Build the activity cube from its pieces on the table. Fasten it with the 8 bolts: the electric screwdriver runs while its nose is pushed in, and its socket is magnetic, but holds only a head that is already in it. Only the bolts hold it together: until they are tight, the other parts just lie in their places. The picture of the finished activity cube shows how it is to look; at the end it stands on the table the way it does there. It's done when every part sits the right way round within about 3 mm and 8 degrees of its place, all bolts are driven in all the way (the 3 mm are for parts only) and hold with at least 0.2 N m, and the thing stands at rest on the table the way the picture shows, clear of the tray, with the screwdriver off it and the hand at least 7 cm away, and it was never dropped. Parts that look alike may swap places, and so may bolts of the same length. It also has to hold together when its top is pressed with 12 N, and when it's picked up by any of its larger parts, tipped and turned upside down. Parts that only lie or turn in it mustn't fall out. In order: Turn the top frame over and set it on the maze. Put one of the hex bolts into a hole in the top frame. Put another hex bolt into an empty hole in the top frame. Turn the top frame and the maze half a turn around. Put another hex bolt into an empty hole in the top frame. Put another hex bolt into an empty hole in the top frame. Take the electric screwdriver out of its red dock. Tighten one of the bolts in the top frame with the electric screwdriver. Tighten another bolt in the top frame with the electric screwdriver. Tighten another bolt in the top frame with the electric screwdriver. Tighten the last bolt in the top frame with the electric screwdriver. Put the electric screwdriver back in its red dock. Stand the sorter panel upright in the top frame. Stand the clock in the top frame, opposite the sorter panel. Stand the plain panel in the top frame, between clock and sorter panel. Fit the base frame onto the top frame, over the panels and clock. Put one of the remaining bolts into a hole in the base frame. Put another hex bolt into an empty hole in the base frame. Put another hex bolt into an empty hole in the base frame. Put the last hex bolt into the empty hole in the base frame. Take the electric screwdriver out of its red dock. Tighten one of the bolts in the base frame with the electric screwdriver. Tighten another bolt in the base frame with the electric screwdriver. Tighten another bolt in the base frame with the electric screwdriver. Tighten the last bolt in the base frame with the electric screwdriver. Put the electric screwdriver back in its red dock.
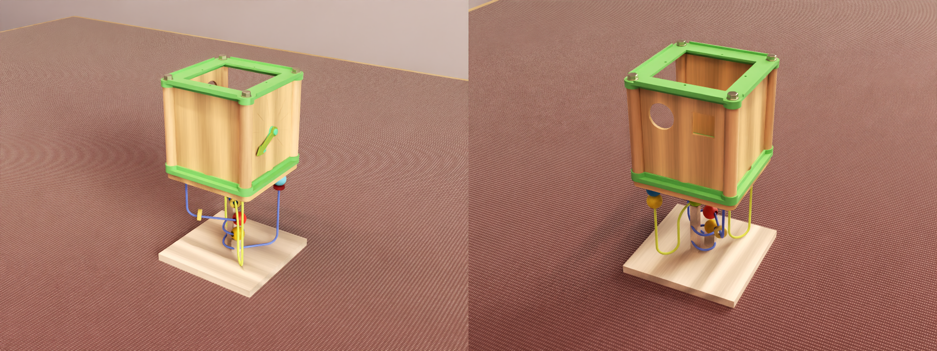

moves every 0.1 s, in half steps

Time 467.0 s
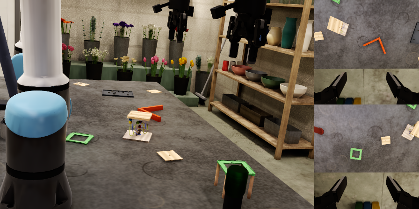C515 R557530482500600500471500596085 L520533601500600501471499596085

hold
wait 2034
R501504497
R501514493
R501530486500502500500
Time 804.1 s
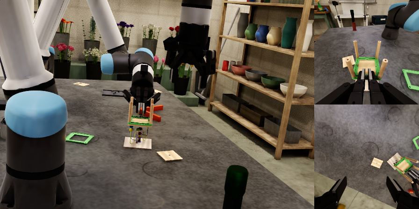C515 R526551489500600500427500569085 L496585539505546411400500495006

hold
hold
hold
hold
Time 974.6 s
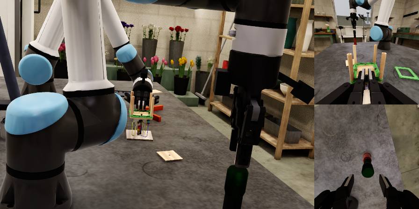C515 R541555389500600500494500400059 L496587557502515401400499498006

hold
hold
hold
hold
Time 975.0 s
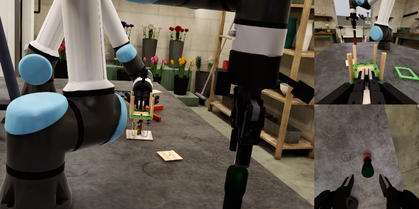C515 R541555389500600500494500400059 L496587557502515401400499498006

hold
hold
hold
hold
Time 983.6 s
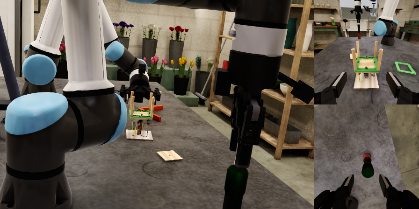C515 R541555389500600500494500400059 L495586565510525404401499489085

L501512488
L500504496500498500500
hold
hold
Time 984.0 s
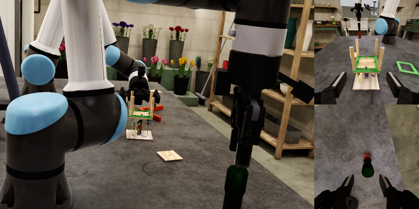C515 R541555389500600500494500400059 L495588562511527404401499488085

hold
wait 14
L502500499
L501502497
L501502493
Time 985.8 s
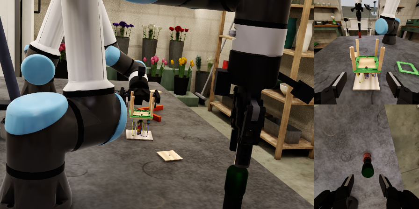C515 R541555389500600500494500400059 L495588562512526404401499488085

L501504486499500498500
L503506480
L505508475
L504508470
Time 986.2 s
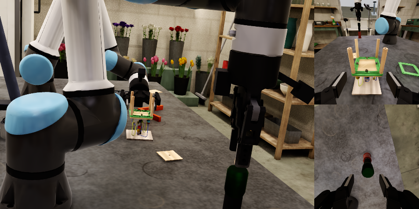C515 R541555389500600500494500400059 L496589558512526404401500488085

L503508471
L502508474
L501504481
L501502488
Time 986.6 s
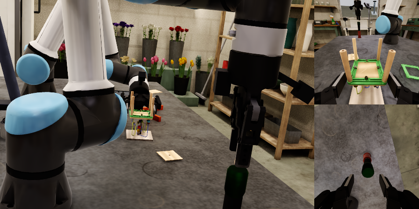C515 R541555389500600500494500400059 L496591553512527404401500488085

L502502495
hold
L500500500
L500500500499500498460
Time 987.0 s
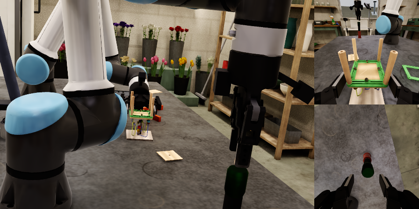C515 R541555389500600500494500400059 L496591552512526404401500488085

L500500500500500500460
L500500500500500500460
L500500500500500500490
L500500500500500500490
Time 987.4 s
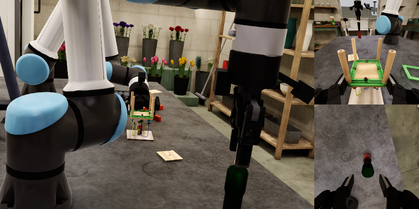C515 R541555389500600500494500400059 L496591552512526404401500488074

L500500500500500500490
hold
hold
hold
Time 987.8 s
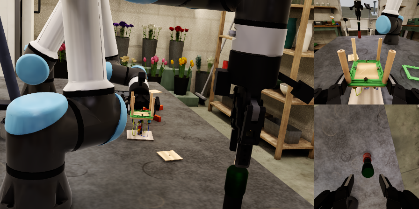C515 R541555389500600500494500400059 L496591552512526404401500488074

hold
hold
hold
hold
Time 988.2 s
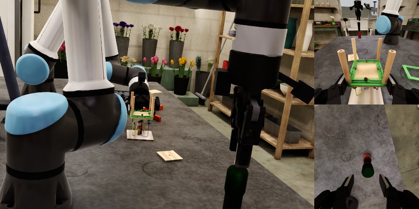C515 R541555389500600500494500400059 L496591552512526404401500488074

hold
hold
hold
hold
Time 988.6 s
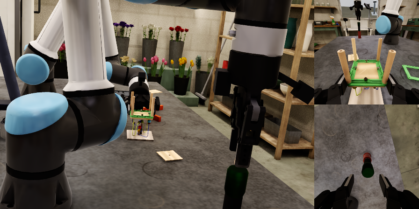C515 R541555389500600500494500400059 L496591552512526404401500488074

hold
hold
hold
hold
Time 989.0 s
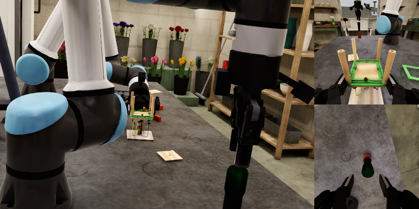C515 R541555389500600500494500400059 L496591552512526404401500488074

hold
hold
hold
hold
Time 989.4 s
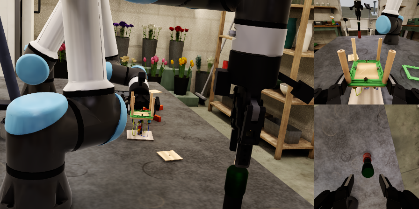C515 R541555389500600500494500400059 L496591552512526404401500488074

hold
hold
hold
hold
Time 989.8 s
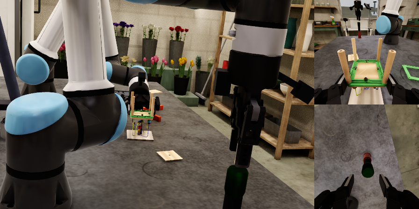C515 R541555389500600500494500400059 L496591552512526404401500488074

hold
hold
hold
hold
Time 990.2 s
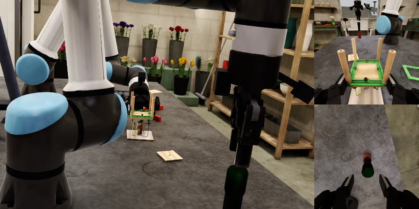C515 R541555389500600500494500400059 L496591552512526404401500488074

hold
hold
hold
hold
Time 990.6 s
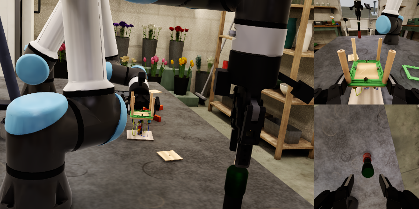C515 R541555389500600500494500400059 L496591552512526404401500488074

hold
hold
hold
hold
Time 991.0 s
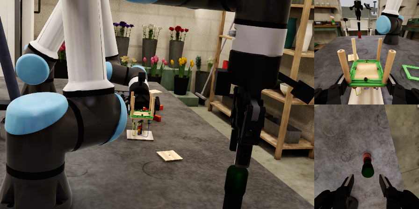C515 R541555389500600500494500400059 L496591552512526404401500488074

hold
hold
hold
hold
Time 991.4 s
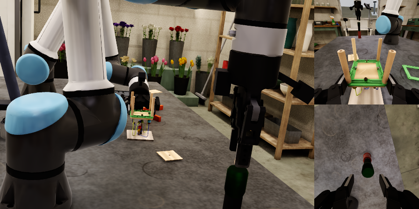C515 R541555389500600500494500400059 L496591552512526404401500488074

hold
hold
hold
hold
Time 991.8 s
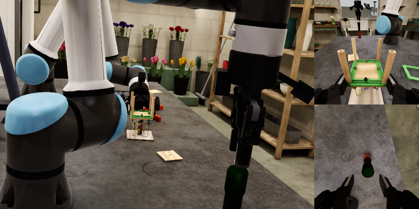C515 R541555389500600500494500400059 L496591552512526404401500488074

hold
hold
hold
hold
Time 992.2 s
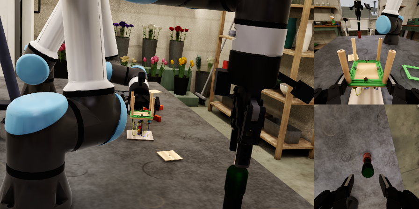C515 R541555389500600500494500400059 L496591552512526404401500488074

hold
hold
hold
hold
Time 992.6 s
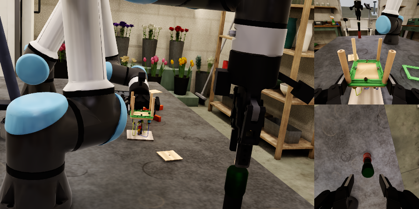C515 R541555389500600500494500400059 L496591552512526404401500488074

hold
hold
hold
hold
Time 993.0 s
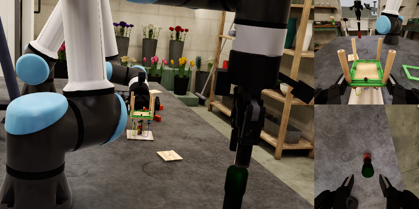C515 R541555389500600500494500400059 L496591552512526404401500488074

hold
R502502499
R504508498500500500503
R504516498500500500503
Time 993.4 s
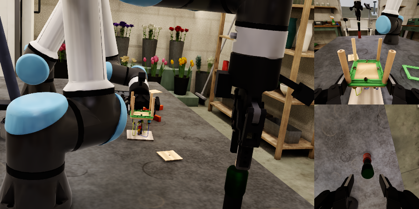C515 R541556389500600500494500400062 L496591552512526404401500488074

R501524497500500500495
R501530497
R503536496500500500491
R504538498
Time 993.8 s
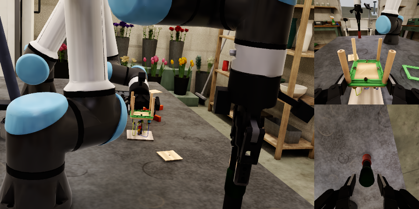C515 R541562388500600500494500400050 L496591552512526404401500488074

R500536500
R500526500
R500520500
hold
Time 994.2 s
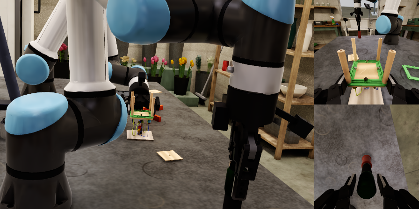C515 R542569388500600500494500400050 L496591552512526404401500488074

R500502500500500500503
R500500500500500500460
R500500500500500500460
R500500500500500500460
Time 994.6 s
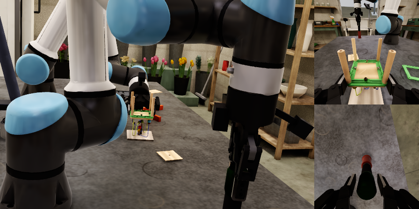C515 R542569388500600500494500400050 L496591552512526404401500488074

hold
R500500500500500500460
R498500501500500500490
R498500501500500500490
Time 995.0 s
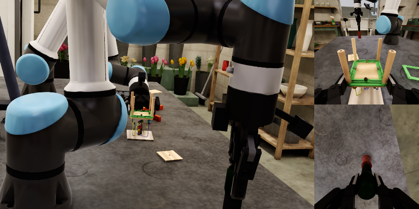C515 R542569388500600500494500400034 L496591552512526404401500488074

R498500501500500500490
hold
R500500500
hold
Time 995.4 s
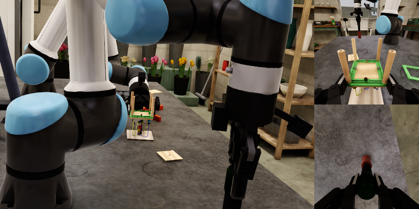C515 R542569388500600500494500400034 L496591552512526404401500488074

hold
hold
hold
hold
hold
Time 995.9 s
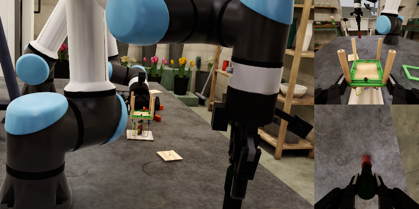C515 R542569388500600500494500400034 L496591552512526404401500488074

hold
hold
hold
hold
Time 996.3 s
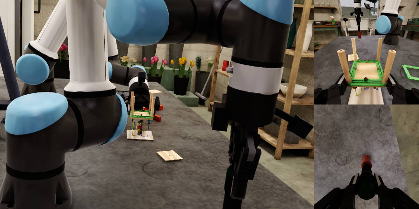C515 R542569388500600500494500400034 L496591552512526404401500488074

hold
hold
hold
hold
R500496500
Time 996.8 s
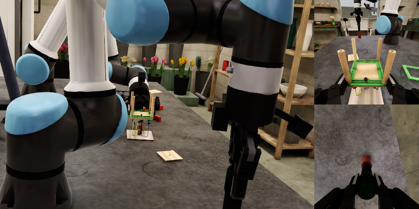C515 R542569388500600500494500400034 L496591552512526404401500488074

R500486500
R500470500
R500446500
R500428500
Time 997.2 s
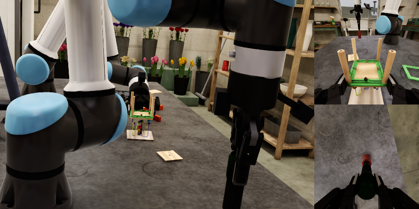C515 R541560388500600500494500400034 L496591552512526404401500488074

R500412500
R498412505
R494416519500494500500
R490432537500488500500
